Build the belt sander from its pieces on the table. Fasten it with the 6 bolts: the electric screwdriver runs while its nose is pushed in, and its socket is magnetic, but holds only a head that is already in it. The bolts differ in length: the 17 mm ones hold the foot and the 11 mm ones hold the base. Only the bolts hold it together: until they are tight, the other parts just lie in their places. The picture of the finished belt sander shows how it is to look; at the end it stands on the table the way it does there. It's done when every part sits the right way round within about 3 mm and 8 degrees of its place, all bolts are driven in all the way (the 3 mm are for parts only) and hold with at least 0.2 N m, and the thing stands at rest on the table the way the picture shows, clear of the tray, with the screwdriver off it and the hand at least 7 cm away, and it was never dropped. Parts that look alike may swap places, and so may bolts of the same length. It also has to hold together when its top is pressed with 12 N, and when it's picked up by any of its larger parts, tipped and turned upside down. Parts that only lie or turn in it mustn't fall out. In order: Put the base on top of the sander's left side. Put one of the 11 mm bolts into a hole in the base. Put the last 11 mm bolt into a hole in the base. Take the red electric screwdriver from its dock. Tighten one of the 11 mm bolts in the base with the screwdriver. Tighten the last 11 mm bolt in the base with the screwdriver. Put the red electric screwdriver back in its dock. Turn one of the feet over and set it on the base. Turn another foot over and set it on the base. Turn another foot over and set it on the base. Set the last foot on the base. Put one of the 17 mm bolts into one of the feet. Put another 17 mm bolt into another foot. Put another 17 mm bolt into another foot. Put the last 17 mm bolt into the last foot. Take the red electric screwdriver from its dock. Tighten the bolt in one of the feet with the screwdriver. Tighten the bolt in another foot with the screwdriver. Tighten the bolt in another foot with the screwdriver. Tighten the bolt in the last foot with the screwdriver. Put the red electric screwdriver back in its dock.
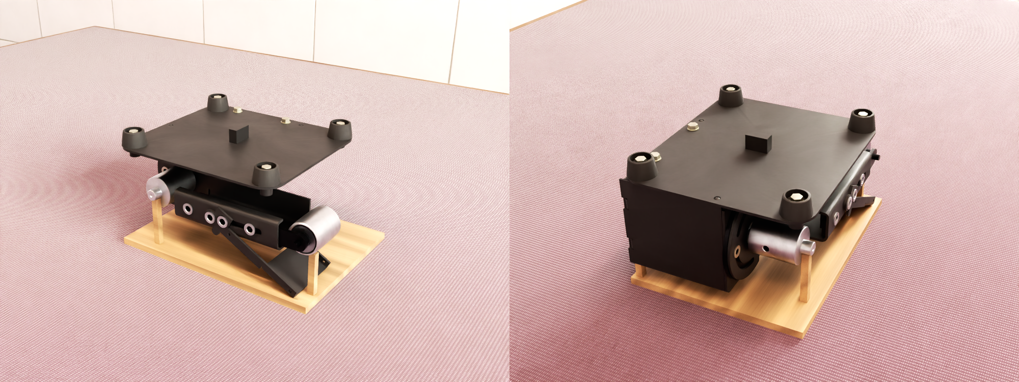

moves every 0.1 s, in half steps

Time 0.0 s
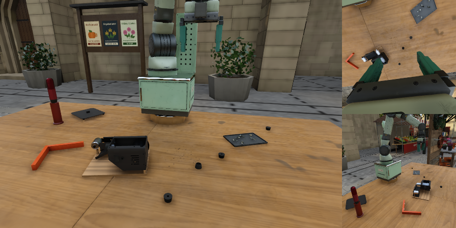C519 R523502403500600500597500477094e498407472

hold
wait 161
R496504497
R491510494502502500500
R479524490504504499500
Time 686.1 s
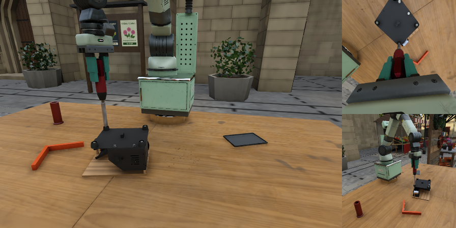C519 R444524400500600500446500416030e483415450

hold
R502508500
R502508500500502502500
R502510500
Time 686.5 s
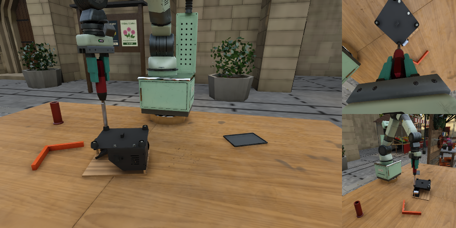C519 R444525400500600500445500416030e484415450

hold
hold
hold
R500508502
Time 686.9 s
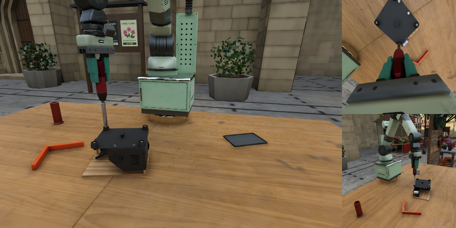C519 R444525400500600500445500416030e484415450

hold
R500510500
R500508500500502500500
R500508500
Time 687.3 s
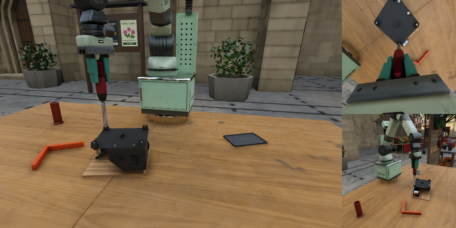C519 R444525400500600500445500417030e483415450

hold
R500510500
hold
hold
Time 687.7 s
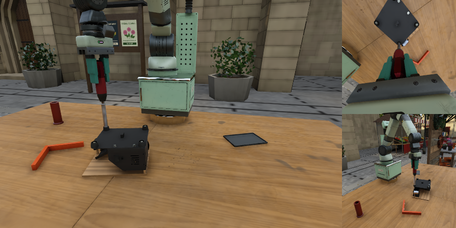C519 R444525400500600500444500417030e483416450

hold
hold
R502510500
hold
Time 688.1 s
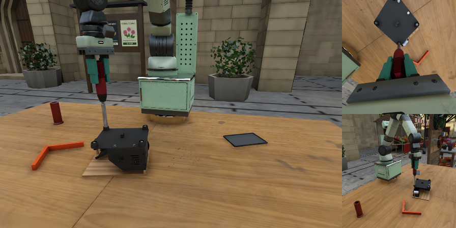C519 R444526400500600500444500417030e483416450

hold
hold
R500508500
hold
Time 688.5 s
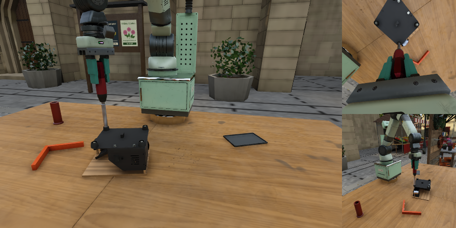C519 R444526400500600500444500417030e483416450

R500508500500502500500
hold
R502510500
hold
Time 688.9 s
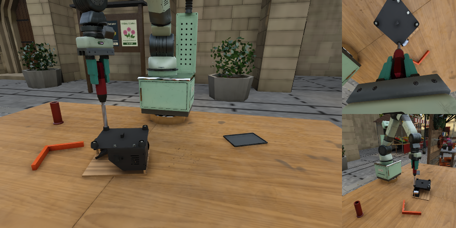C519 R444526399500600500444500417030e483416449

hold
R500498500500500500500
hold
hold
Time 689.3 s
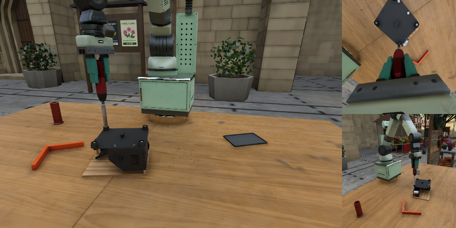C519 R444525399500600500444500417030e483416450

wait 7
R500500500
R500492500
R495478503
R486464512
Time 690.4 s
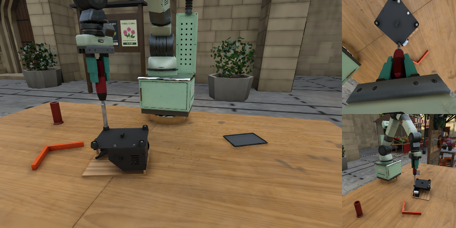C519 R444525399500600500444500417030e484415451

R461462534
R437470556
R423482565
R418488568
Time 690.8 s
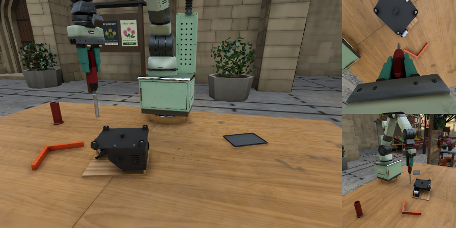C519 R435518407500600500444500417030e480412457

R421492567
R420492569
R420490571
R420490571
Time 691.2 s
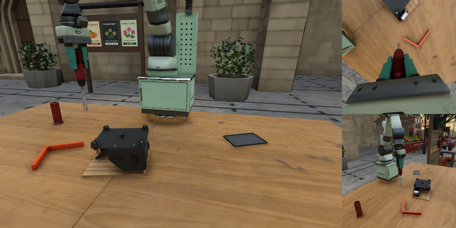C519 R418517421500600500444500417030e473412460

R418490570500498500500
R419494566
R419494566
R421496567
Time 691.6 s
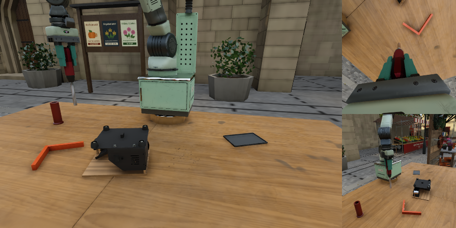C519 R402515435500600500445500416030e465414461

R418494568
R421494567
R421494567
R419496566
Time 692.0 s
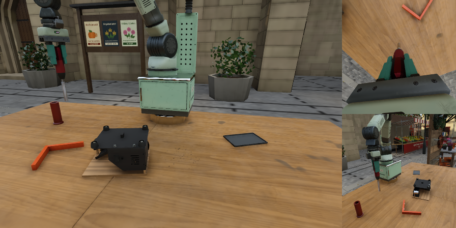C519 R383514451500600500445500416030e454417462

R419498566
R421498567
R421498567
R423504563500498502500
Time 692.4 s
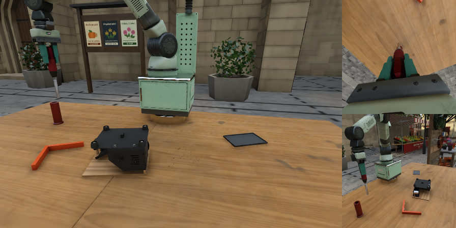C519 R368514463500600500445500416030e441424464

R428520562
R439540554
R464568532
R485590514
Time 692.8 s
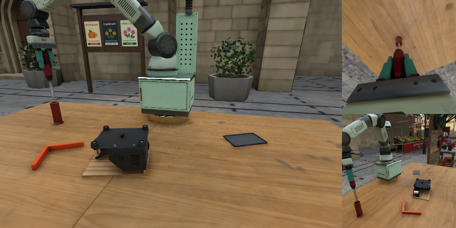C519 R354522475500600500446500416030e429432467

R500598502
R502586502
R502566502
R500542500
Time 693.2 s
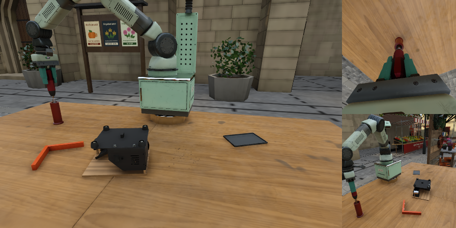C519 R354540476500600500446500416030e423439466

R500522498
R500510498
hold
hold
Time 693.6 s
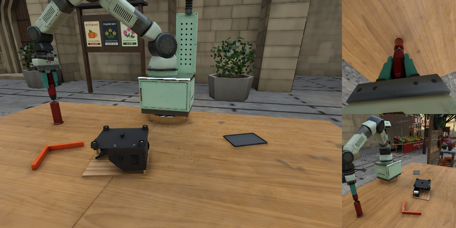C519 R354544475500600500446500416030e422440466

R500498500
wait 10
R500500500
R500508500
R500516500
R500524500
R500524500
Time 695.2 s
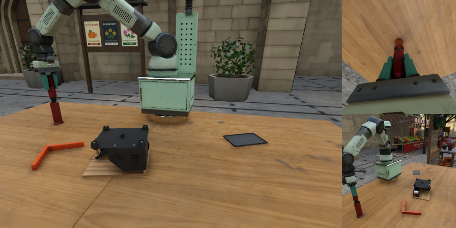C519 R354547475499600500446500416030e421442466

R502518500
R500508500
hold
hold
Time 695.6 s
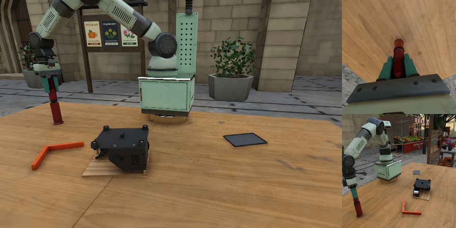C519 R354549475499600500446500416030e420443466

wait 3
R500500500500500500514
R500500500500500500512
hold
hold
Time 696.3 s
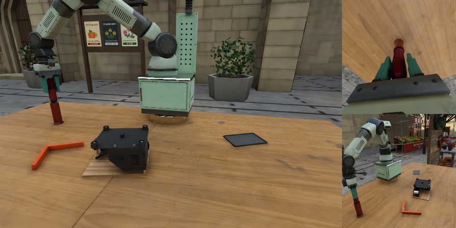C519 R354549475499600500446499416042e420443466

R500500500500500500508
R500496500
R500488500
R500474498
R500460498
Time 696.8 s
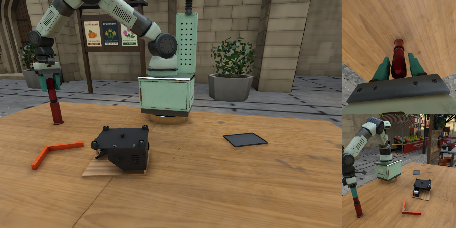C519 R354547475499600500446499416050e421442466

R500444498
R500434500
R500434500
R500442500
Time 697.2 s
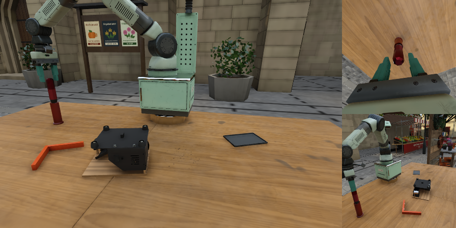C519 R354534475499600499446499416050e425436467

R500458500
R500476502
R500488502
hold
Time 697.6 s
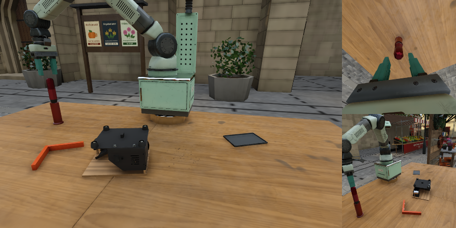C519 R354528475499600499446499416050e427434467

hold
hold
hold
hold
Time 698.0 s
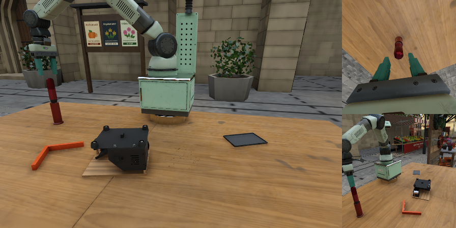C519 R354528475499600500446499416050e427434467

hold
hold
hold
hold
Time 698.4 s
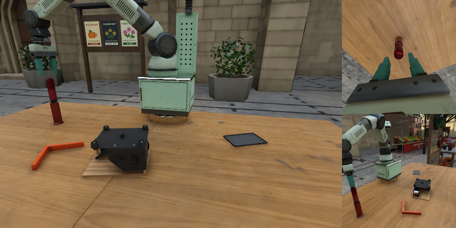C519 R354528475499600500446499416050e427434467

done
